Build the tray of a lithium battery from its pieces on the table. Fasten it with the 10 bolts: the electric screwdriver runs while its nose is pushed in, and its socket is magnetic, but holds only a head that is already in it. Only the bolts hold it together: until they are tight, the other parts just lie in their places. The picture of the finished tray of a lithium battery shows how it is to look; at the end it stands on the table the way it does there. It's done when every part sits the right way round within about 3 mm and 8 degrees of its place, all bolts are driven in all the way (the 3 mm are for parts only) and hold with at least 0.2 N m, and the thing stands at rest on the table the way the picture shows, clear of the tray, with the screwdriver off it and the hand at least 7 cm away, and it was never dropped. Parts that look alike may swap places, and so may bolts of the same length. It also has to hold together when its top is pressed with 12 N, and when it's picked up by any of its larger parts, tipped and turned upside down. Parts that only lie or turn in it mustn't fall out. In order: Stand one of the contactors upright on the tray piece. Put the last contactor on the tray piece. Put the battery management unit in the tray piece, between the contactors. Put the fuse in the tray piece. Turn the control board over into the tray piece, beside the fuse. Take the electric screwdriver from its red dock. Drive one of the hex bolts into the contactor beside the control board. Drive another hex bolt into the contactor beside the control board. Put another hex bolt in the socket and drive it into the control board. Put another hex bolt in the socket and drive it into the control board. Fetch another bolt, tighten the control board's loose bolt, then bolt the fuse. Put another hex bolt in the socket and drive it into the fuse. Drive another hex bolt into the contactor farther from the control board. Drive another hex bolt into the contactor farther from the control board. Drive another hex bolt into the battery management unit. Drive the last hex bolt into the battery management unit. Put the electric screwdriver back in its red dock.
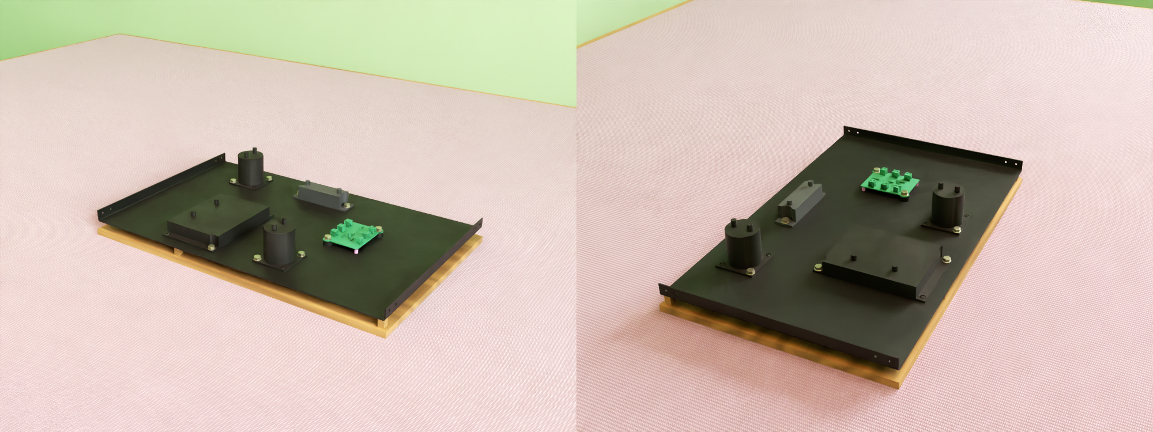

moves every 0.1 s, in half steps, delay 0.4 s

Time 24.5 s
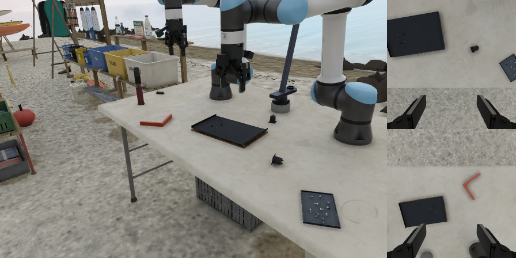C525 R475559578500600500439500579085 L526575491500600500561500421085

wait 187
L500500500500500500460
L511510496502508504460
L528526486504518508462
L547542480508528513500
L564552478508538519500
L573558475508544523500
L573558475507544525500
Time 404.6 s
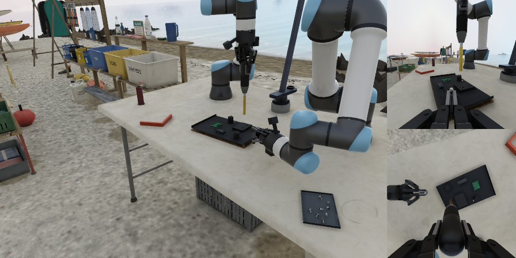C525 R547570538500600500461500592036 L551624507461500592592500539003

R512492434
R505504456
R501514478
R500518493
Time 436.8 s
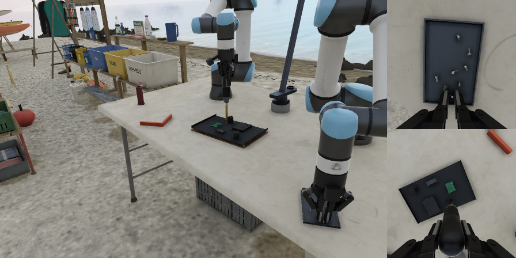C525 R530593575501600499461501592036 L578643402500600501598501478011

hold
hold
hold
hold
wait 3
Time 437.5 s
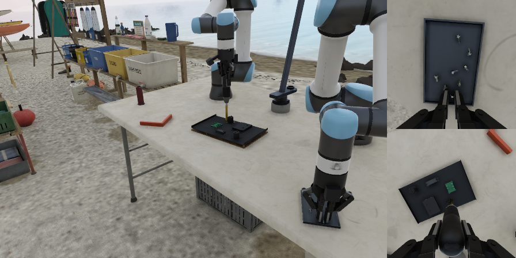C525 R530593575501600499461501592036 L578643402500600501598501478011

hold
hold
hold
hold
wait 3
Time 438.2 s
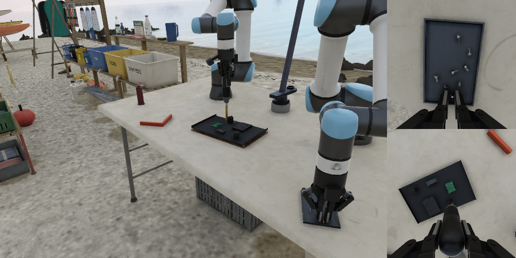C525 R530593575501600499461501592036 L578643402500600501598501478011

hold
hold
hold
hold
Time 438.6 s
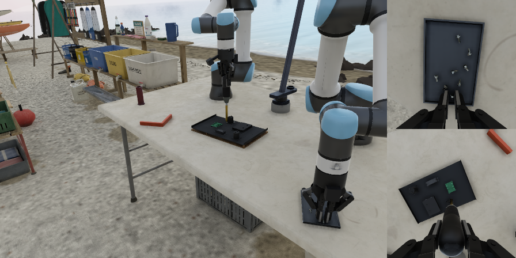C525 R530593575501600499461501592036 L578643402500600501598501478011

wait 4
R500500500
R500502500 L500506500
R500506500
R500508500
R500506500
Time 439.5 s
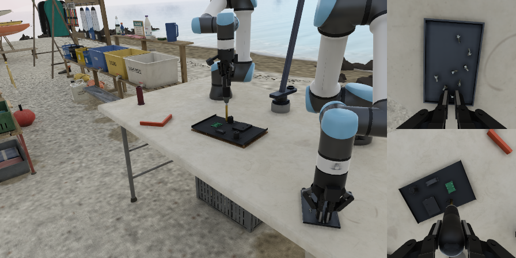C525 R530593575501600499461501592036 L578643402500600501598501478011

R500508500 L500504503
hold
hold
R502506501
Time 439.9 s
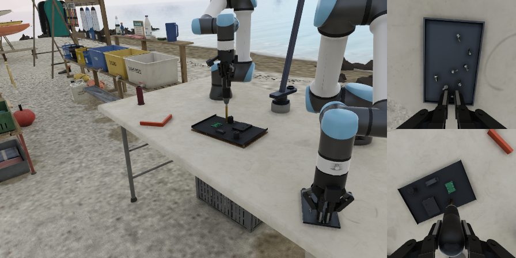C525 R530594575500600499461501592036 L578643402500600501598501478011

hold
R500508500
hold
hold
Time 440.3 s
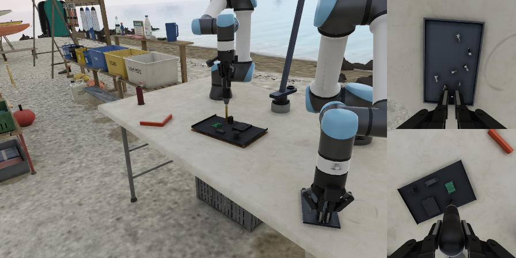C525 R530594575500600500461501592036 L578643402500600501598501478011

hold
R502508501
hold
hold
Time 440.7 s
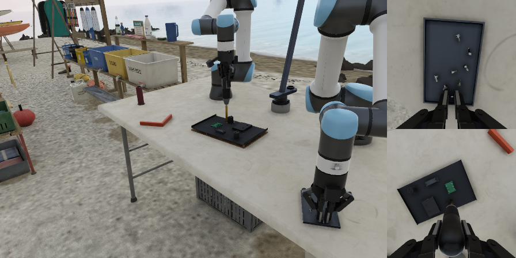C525 R530595575500600499461501592036 L578643402500600501598501478011

hold
R499508502
hold
R500508500
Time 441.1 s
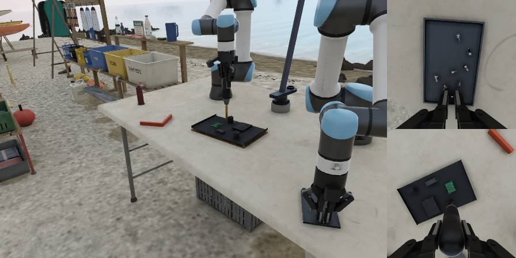C525 R530595575500600499461501592036 L578643402500600501598501478011

hold
R502508501
hold
hold
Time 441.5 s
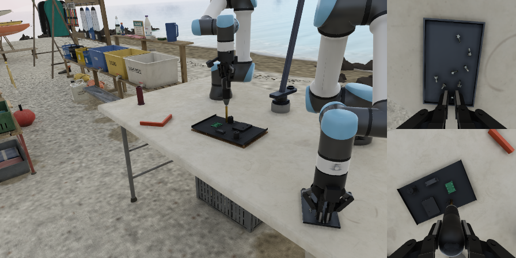C525 R530595575500600499461501592036 L578644403500600501598500478011

hold
hold
hold
hold
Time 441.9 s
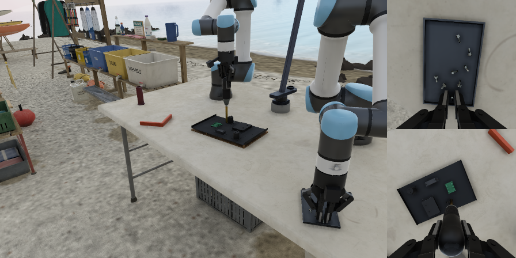C525 R530595575500600499461501592036 L578644403500600501598500478011

hold
hold
hold
hold
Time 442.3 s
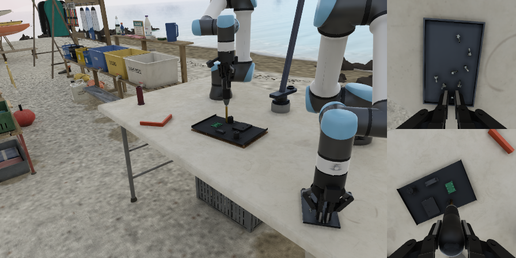C525 R530595575500600499461501592036 L578644403500600501598500478011

hold
hold
hold
hold
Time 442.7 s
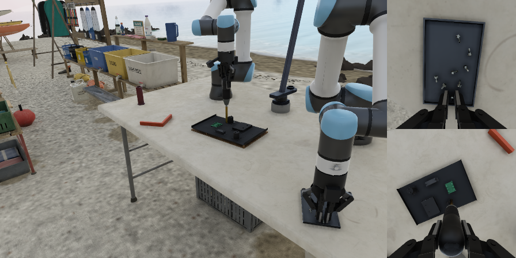C525 R530595575500600499461501592036 L578644403500600501598500478011

hold
hold
hold
hold
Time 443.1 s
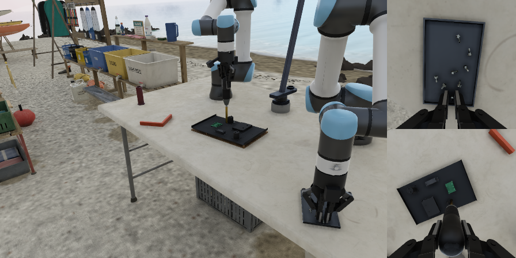C525 R530595575500600499461501592036 L578644403500600501598500478011

hold
hold
hold
hold
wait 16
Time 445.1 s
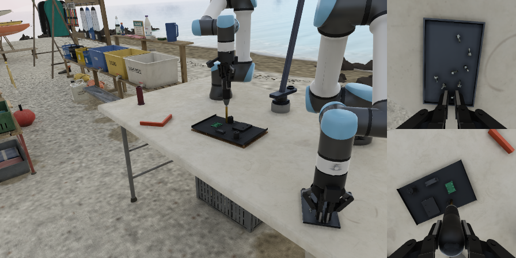C525 R530595575500600499461501592036 L578644403500600501598500478011

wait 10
R500502500
R500496500 L500500500
R499490502
R499484502
R497466500
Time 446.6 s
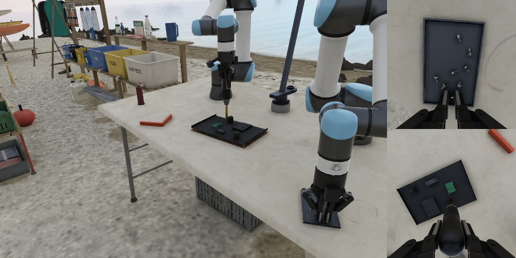C525 R530595575500600499461501592036 L578644403500600501598500478011

R496452499
R496448499
R497454500
R500468500
